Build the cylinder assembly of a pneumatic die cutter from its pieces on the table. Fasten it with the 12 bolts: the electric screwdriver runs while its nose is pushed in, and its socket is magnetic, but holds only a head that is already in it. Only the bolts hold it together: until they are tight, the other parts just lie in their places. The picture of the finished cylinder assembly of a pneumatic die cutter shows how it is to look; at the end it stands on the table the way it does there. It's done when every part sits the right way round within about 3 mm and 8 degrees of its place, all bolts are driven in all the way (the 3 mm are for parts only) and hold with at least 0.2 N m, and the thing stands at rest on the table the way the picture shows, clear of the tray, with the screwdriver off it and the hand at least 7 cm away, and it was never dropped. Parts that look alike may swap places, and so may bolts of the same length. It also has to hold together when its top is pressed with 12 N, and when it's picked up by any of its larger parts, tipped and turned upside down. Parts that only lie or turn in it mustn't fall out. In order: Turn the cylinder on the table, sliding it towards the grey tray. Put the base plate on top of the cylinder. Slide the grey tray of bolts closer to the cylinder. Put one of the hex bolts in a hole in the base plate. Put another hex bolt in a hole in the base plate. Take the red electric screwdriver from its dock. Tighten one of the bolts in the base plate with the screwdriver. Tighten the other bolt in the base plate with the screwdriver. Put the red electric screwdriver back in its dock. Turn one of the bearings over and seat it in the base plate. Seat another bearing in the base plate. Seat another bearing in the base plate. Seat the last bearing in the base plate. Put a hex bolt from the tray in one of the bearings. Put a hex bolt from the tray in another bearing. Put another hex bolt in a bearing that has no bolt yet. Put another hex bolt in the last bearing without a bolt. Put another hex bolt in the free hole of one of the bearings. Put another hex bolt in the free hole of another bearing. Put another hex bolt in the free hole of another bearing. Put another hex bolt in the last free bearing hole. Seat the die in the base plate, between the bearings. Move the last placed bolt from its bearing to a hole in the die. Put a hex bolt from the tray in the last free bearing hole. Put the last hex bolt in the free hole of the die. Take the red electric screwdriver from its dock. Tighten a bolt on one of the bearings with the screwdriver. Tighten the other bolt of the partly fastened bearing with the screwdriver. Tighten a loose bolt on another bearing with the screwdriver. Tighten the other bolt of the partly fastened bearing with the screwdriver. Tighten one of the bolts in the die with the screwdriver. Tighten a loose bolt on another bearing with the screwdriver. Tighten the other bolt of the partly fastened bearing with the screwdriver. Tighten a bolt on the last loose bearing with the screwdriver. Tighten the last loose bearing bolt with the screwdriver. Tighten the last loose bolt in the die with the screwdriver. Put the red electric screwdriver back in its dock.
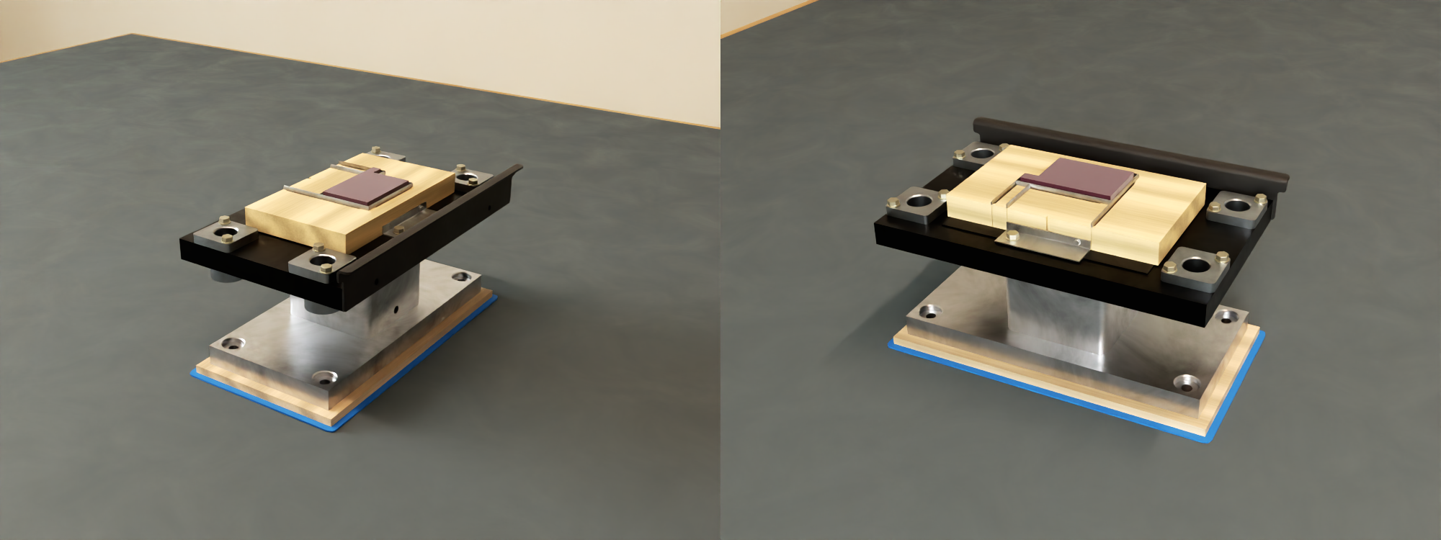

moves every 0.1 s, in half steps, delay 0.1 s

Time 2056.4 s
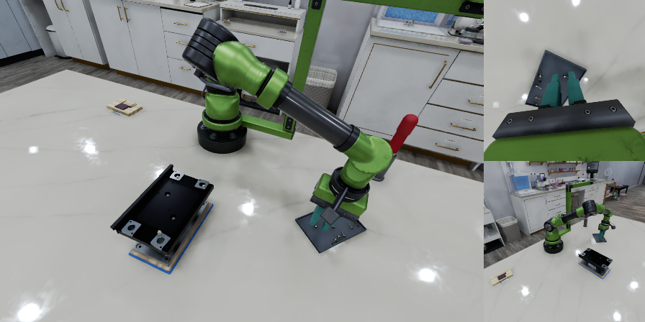C542 R554618328492599507410490542017e491532349

R502504498499462496500
R502506498499462496500
R500504498499464494500
R498504498499464494500
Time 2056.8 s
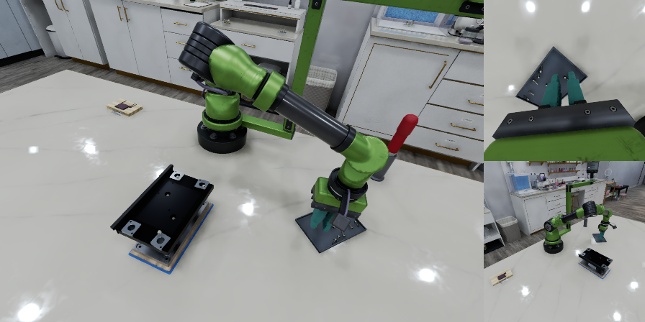C542 R554619327494600504402493517017e489533349

R501504496499462496500
R502504498499462496500
R502504498499464496500
R500504498497464495500
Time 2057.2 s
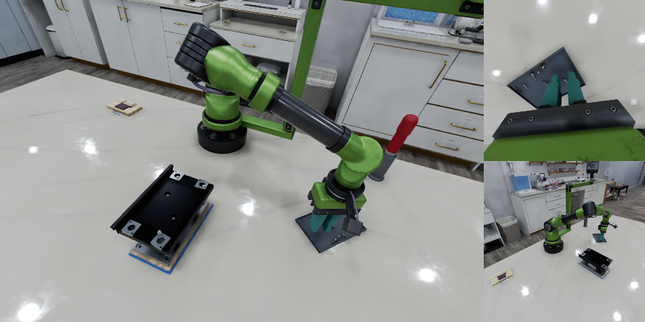C542 R554620327497600502401497489017e487533349

R500504498497468495500e489508496
R502502500499474496500
R502502500500484498500
R500502500500492500500
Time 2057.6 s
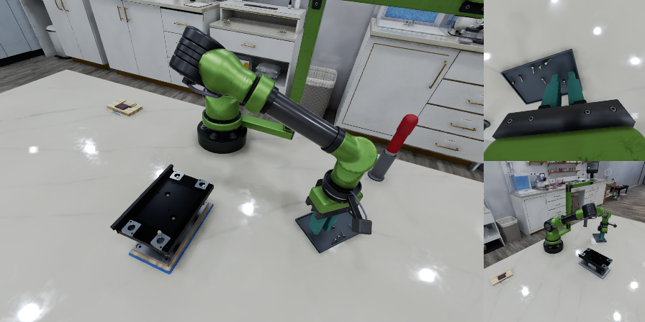C542 R554620327500600500406500465017e485535348

R500502500500496500500
hold
R500500500500498500500
hold
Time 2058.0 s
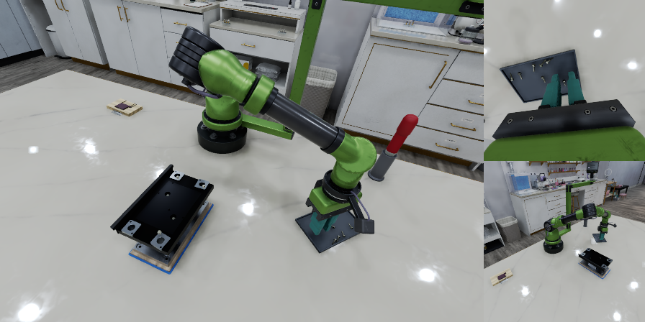C542 R554621327500600500408500461017e485535348

hold
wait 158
R502506500500500500493
R504514501500498500500
R504518501
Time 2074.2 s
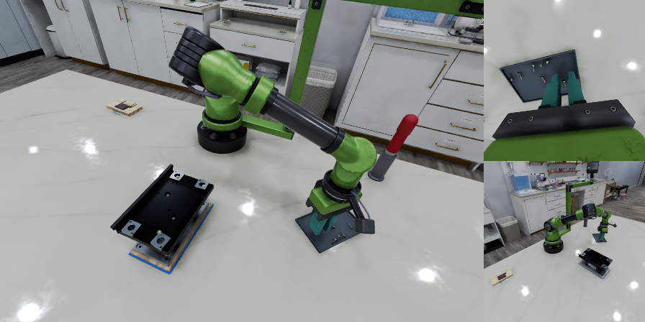C542 R554621327500600500408500461017e485535348

R502516500500498500504
R502510500
hold
R500502500
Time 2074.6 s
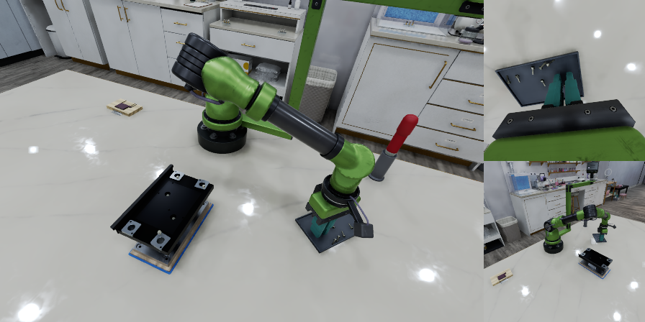C542 R555624327500600500409500459010e486537347

R500504500
R500504500500500498489
hold
R500504500500500500500
hold
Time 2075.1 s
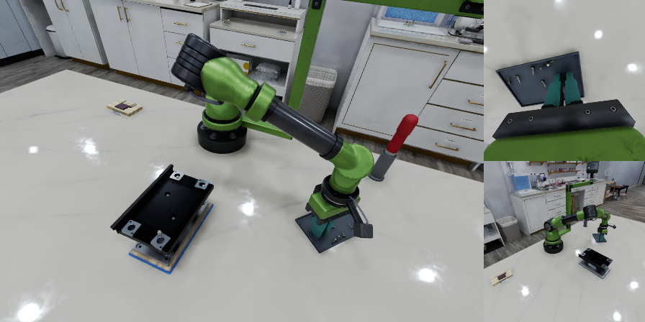C542 R555625327501600500409501459010e486537347

hold
hold
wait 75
R500492502
R498468502500502500500
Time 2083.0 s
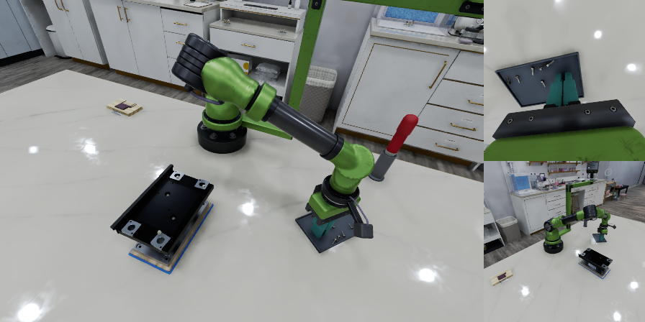C542 R555624327500600500409500459006e486537347

R492452497502510500500
R487454494506522503500
R481466491510530504500e491492507
R479478490511534504500
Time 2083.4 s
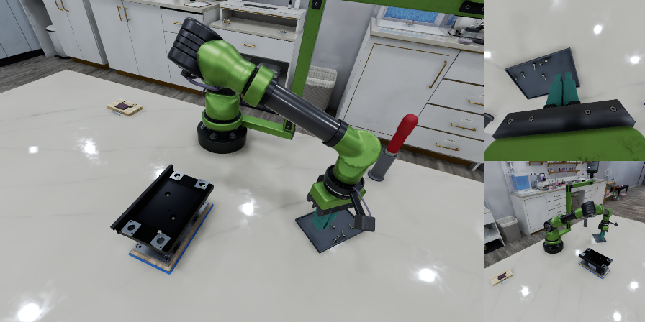C542 R554616326500600502406500467006e485532350

R479486490511536506500
R481488491509536506500
R483488491509534506500
R481488491509534506500
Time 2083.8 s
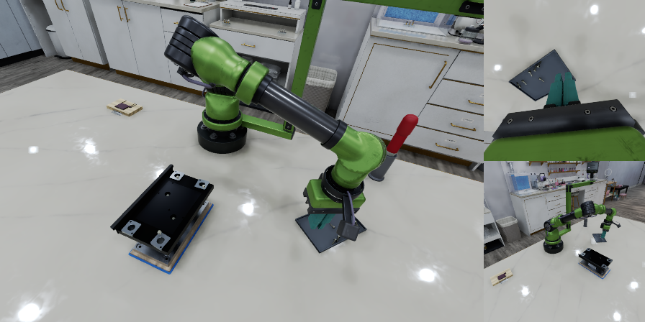C542 R549612324498599510400498493006e484532350

R481488493510536504500
R477488492511536504500e486504500
R475488492511534506500
R475490490511534506500
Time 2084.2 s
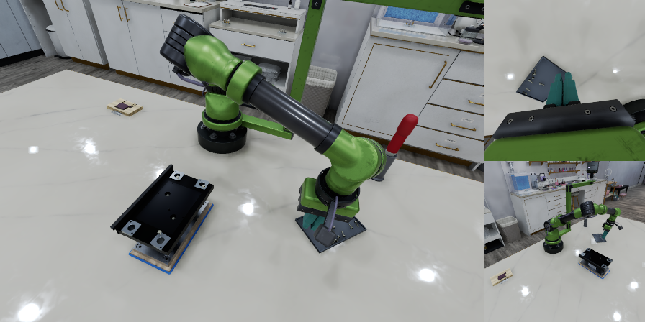C542 R544609322498598520403494523006e482531350

R477488490509536506500
R479488492509536506500
R481490493511534506500
R479492492511534506500
